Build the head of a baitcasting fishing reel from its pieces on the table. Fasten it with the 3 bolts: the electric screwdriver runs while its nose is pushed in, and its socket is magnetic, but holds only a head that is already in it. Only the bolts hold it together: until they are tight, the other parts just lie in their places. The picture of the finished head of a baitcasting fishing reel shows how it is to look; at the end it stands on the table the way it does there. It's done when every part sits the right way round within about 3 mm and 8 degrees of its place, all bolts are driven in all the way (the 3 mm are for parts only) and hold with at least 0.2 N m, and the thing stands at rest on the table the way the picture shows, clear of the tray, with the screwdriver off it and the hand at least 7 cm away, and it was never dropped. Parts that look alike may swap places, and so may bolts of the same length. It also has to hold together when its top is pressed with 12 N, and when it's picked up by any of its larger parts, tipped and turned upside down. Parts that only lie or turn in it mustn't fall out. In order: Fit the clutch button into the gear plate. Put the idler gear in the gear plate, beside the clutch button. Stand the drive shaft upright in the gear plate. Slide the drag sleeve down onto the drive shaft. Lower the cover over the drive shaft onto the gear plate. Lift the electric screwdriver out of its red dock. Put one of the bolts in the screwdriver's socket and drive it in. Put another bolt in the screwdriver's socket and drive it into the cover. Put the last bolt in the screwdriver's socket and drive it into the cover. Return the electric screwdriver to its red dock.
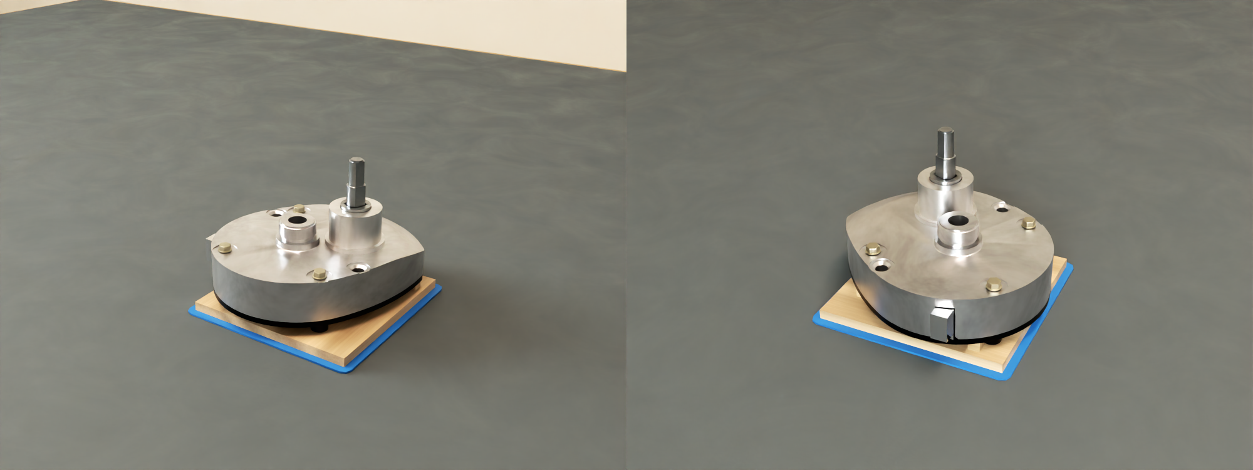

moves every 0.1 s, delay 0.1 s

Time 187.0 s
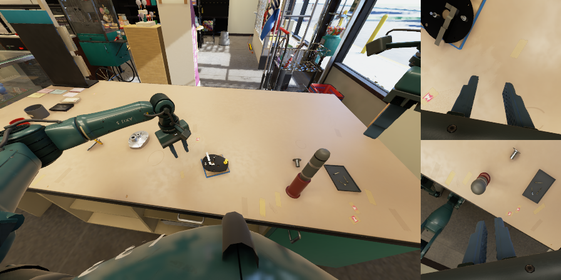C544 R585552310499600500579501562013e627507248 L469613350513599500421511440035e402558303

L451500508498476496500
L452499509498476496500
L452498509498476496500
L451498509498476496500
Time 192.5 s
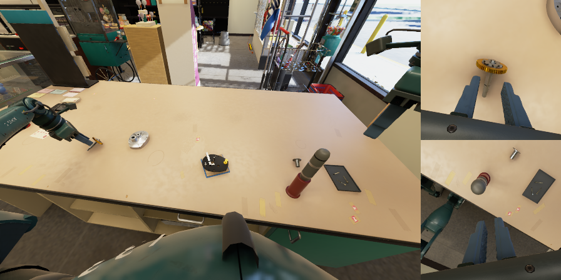C544 R585552310499600500579501562013e627507248 L366617367522594526578499438030e383555285

L502507505
L502509505
L501511504
L502510503
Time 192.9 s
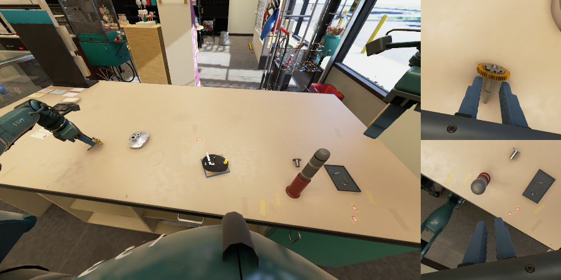C544 R585552310499600500579501562013e627507248 L366620370522594527578499438026e386556288

L502509502
L502506501
L501503501
L500501501
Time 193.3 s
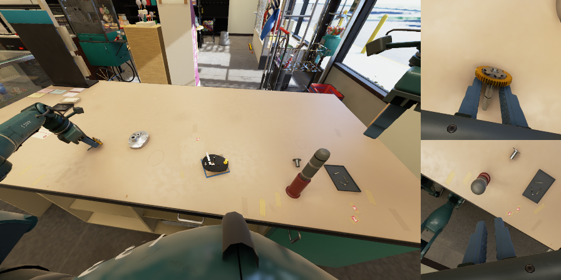C544 R585552310499600500579501562013e627507248 L367624370522594526578499438026e388558290

hold
hold
L500500500500500500474
hold
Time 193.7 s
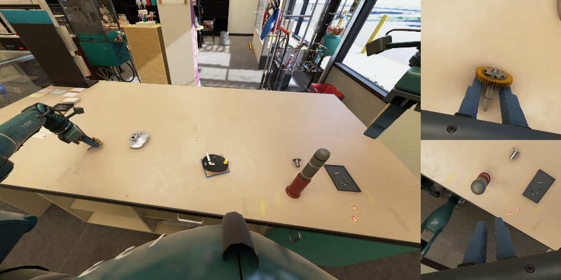C544 R585552310499600500579501562013e627507248 L367624371522594526578499438026e388558290

hold
hold
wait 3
L500499500
L500497500
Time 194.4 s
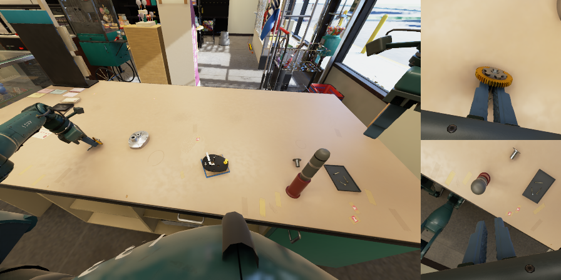C544 R585552310499600500579501562013e627507248 L367624371522594526578499438009e388558290

L500492500
L500486500
L500483500
L500483499
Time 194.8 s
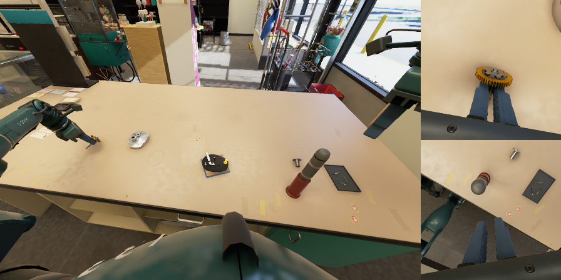C544 R585552310499600500579501562013e627507248 L367620371522594527578499438009e387557289

L499486499
L499490500
hold
L501498500
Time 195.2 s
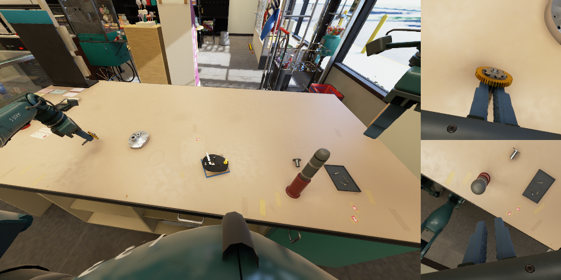C544 R585552310499600500579501562013e627507248 L367615370522594526578499438009e385554288

hold
L500500500
hold
hold
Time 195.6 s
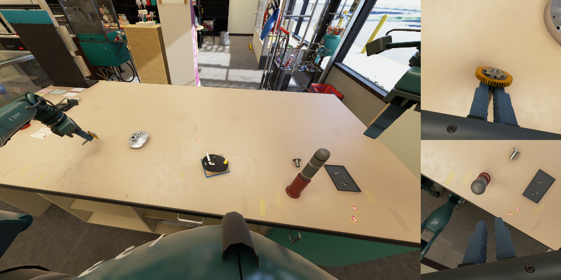C544 R585552310499600500579501562013e627507248 L367614370522594526578499438009e385554288

hold
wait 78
R500500500500500500506
R497500501 L503499499
R493501503501499500500 L508498498498498498500
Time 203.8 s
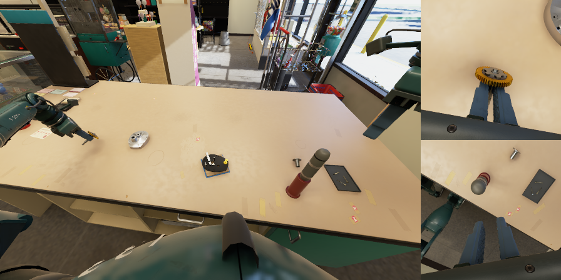C544 R585552310499600500579501562019e627507248 L367614370522594526578499438009e385554288

R486501505502498500500e494492505 L515497496495496495500
R480502506502496499503 L525496493492494493500
R472503509503495499500 L536494490488492490500
R465505512505494500500 L545491487485489488500
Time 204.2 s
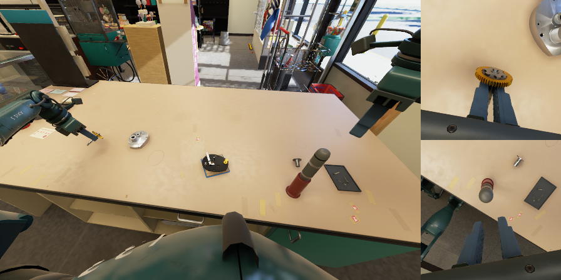C543 R579550315500600502577498564022e625502253 L377611374528594520581488443009e385552292

R459505514506493500500 L551490487484488486500e499496500
R455504515505492499500 L551490486483488486500
R454504515505492499500e474485525 L552490487483488485500
R455505516506492500500 L554491487482487485500
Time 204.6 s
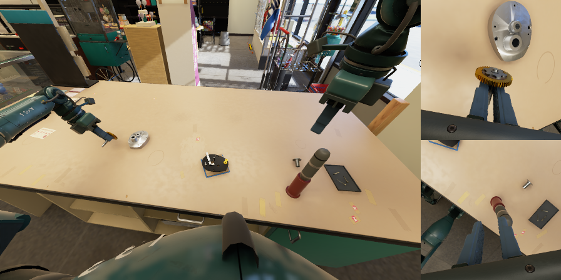C544 R560555318501600510569492572022e617499261 L397609363544590504585460466009e384553287

R456505516506492500500 L553490487482487485500
R455505516506492500500 L553488487483487485500
R455506515506492500500e468491523 L553489487483488485500
R455505514506492500500 L553490488483488485500
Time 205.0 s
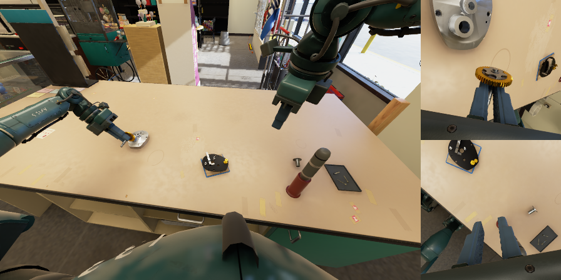C543 R541554328500598518561486578022e604491274 L421602362563578492577437494009e385553292

R457506514506493500500 L553490488483487485500
R461508514505494500500 L553489488483487486500
R468510512504495499500 L552488488483487486500
R475512511503496500500 L552487488483487485500
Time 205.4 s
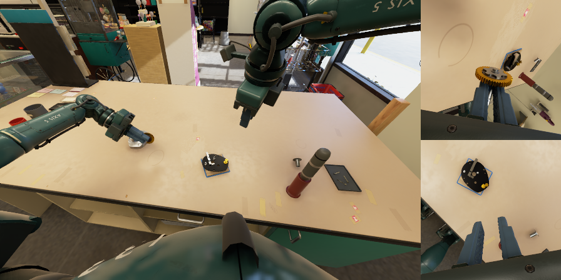C543 R524557334499597525552479583022e591490283 L445597357579560488561425525009e385556291

R484512508502497500500 L551487489483487485500
R492512506 L551488490483487485500
R497510504 L551488490483487485500e501507498
R500507503 L550488490483487486500
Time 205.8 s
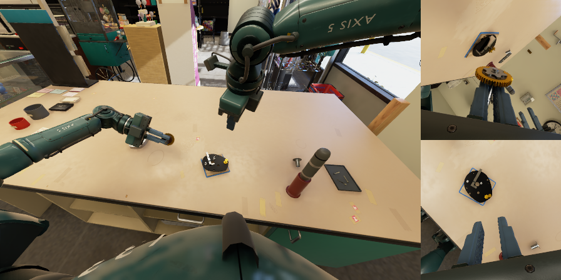C543 R518563337498596527549477584022e584491289 L467592352592538491537425555009e385560289

L550488491484487486500
R500501500 L550488491484487486500
R500500500 L549488492483487486500
L550488492483487485500
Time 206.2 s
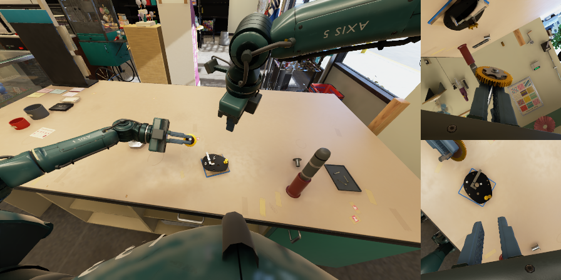C543 R518564338498596527549477584022e583492289 L488587348598518502510437577009e387564289

L549488493483487486500
L547488493484487486500
L541490494486488488500
L534492495488490490500
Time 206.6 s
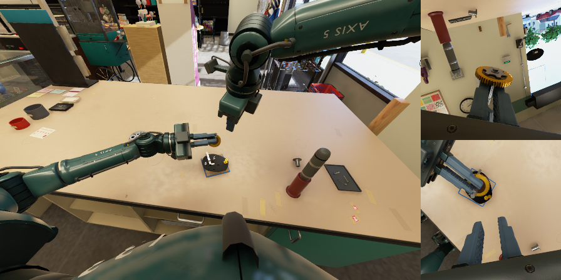C543 R518564338498596528549477584022e583492289 L509582344598499519483459590009e393573291

L525494496491493492500
L517496497494495495500
L509498499
hold
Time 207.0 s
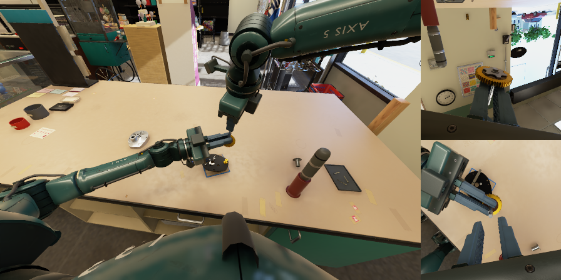C543 R518564338498596528549477584022e583492289 L519579343596493529471473592009e400581291

L500500500500500499500
hold
L500500500500500500500
hold
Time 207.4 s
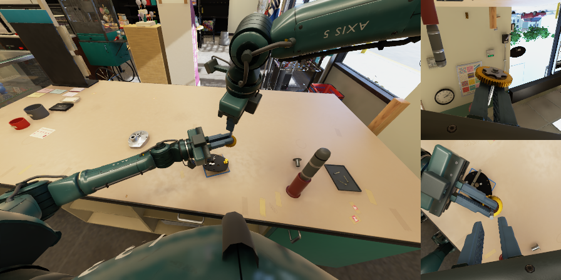C543 R518564338498596528549477584022e583492289 L519580343595492529470473592009e401582291

hold
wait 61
R500502500
R501505501
R502509503e500501501
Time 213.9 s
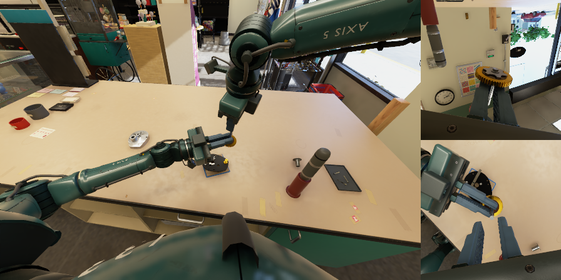C543 R518564338498596528549477584022e583492289 L519580343595493529470473592009e401582291

R502512504500500501500
R501513504
R501514504
R500513504
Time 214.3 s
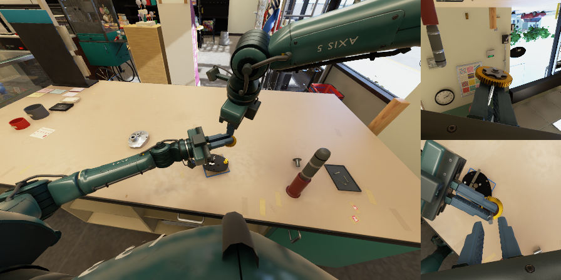C543 R518570339497596527550477584022e583494291 L519580343595493529470473592009e401582291

R499511503
R499507502
hold
R500501501
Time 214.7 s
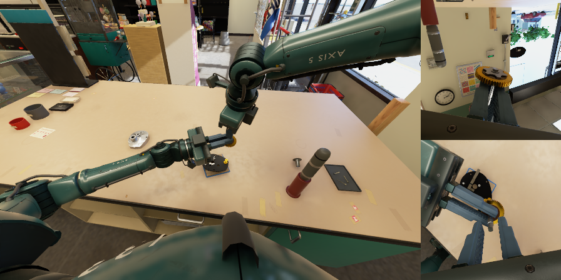C543 R518574341497596527549477584022e582496292 L519580343595493529470473592009e401582291

R500500500501500500478
R500500500
R500500500500500500500
hold
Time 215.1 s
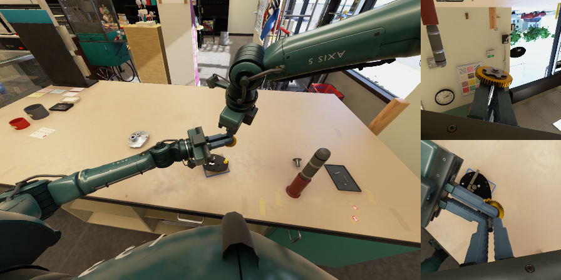C543 R518574341497596528549477584007e582496292 L519580343595493529470473592009e401582291

hold
hold
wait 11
L500499500500500500515
L500499500500500500510
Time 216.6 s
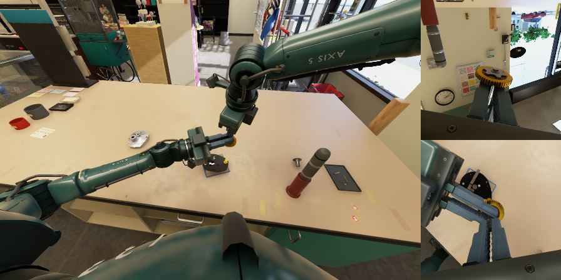C543 R518574341497596528549477584005e582496292 L519580343596493529470473592009e401582291

R500500500
hold
hold
L498501499
L495501498
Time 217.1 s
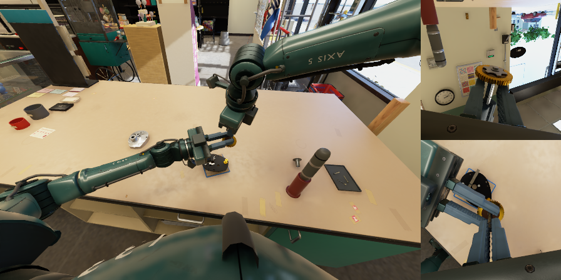C543 R518574341497596528550477584005e582496292 L519579343596493529470473592019e401582291

L490501497
R500500500 L486501496
R498504501499498500500 L481502495503500500500
R496510501497496499500 L478503494506500501500
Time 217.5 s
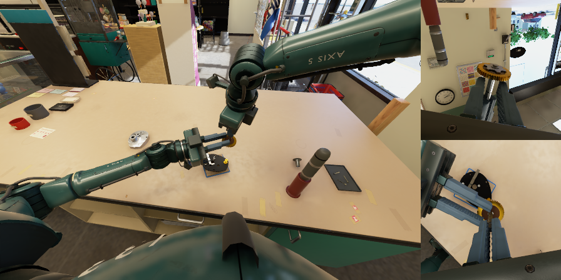C543 R518574341497596528549477584005e582496292 L515580342595493529470473592019e398581289

R492518503494493498500 L478503495510501503500
R490525504492491498500 L480502496515502505500
R489532506490488498500 L482503497520502507500
R488537507489486497500 L485503498525502508500
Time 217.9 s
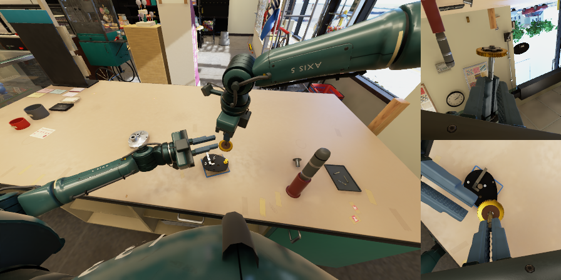C543 R515581342497598519541483590005e579503297 L506581339596493526473459587019e392580282

R489537506489486497500 L486504499527503509500
R491534504491488498500 L486505499528503510500
R494528503494492499500 L485504498528503510500
R496521502497495499500 L485503498528503509500
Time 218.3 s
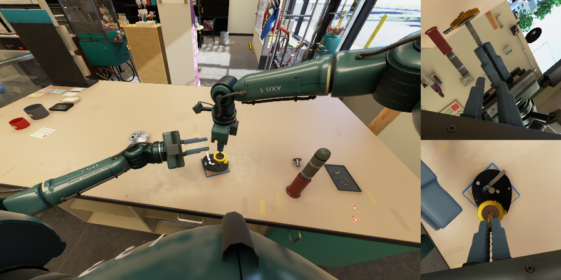C543 R511597344499600503522497598005e571517304 L500583338598497520484425565019e389579279

R498513501498497499500 L485504499528503509500
R499507500 L485504499528503509500
R500503500 L485504499528503509500
R500501500 L485504499529503510500
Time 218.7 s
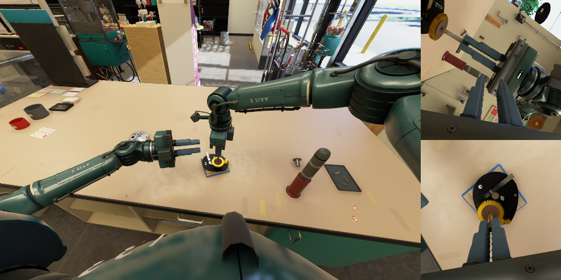C543 R510604345500600499516501599005e568522306 L493585338599503516498404528019e387578275

L486503500529503510500
L486503501528503509500
L486504501528503509500
L485504500528503509500
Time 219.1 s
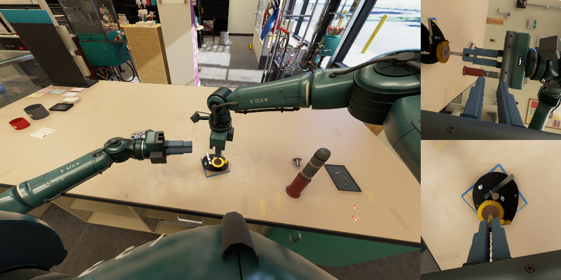C543 R510604345500600499517501599005e568522306 L487586338598510514512402485019e384577273

L485504500528503509500
L485504501528503509500
L485504501529503510500
L485503500529502510500
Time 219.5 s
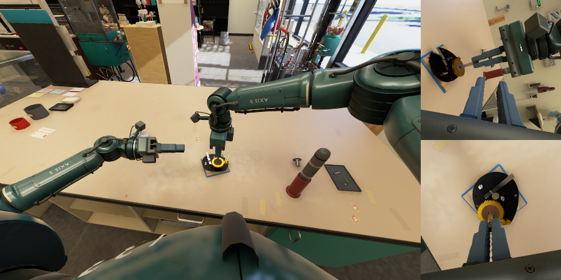C543 R510604345500600499517501599005e568522306 L480588338597517515523419445019e382575269

L485503500528502509500
L485503501528503509500
L485503501528503509500
L485503501527503509500
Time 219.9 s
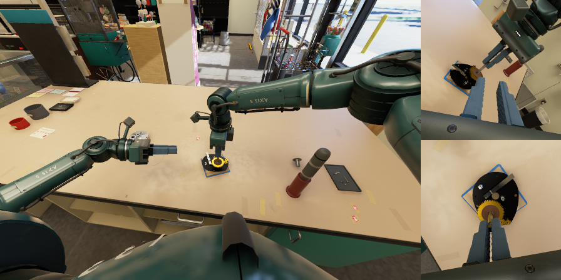C543 R510604345500600499517501599005e568522306 L473590338595523521529454416019e380574264

L487503501524503508500
L489502501520502507500
L493502500514501505500
L496501500509501503500
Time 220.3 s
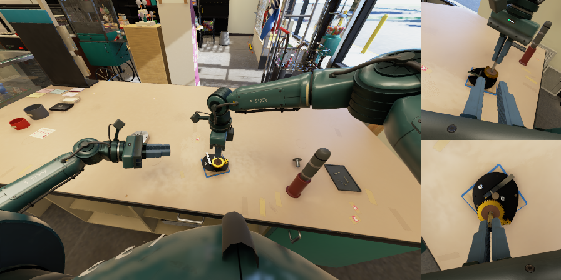C543 R510604345500600499517501599005e568522306 L468591339593526526529490405019e379574259

L498500500505501502500
L499500500
hold
hold
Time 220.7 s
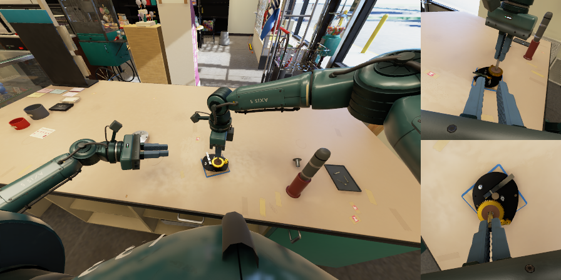C543 R510604345500600499517501599005e568522306 L466591339592527527528500404019e379575258

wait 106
R501501500501500501500e501496499
R501502499502500501500
R501503499
R500503500
